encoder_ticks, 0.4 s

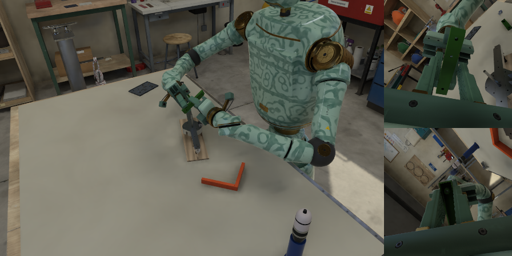R joints 59 38 -60 97 -55 40 33, 527 -7 201, 12 99 -7, -50 0 -87, 17. L joints 46 35 -43 105 -76 48 -135, 496 8 219, 11 -99 -4, -50 -2 -87, 31. Torso joints 256. Base. Camera 910 883 779, -34 -75 -57, -89 44 -5
2724,2483,1361,3154,1418,2508,2420,17,2577,2444,1555,3248,1181,2595,514,31,256,0,0,2048

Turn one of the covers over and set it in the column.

2724,2483,1361,3154,1418,2508,2420,0,2576,2444,1555,3248,1181,2595,513,0,256,0,0,2048
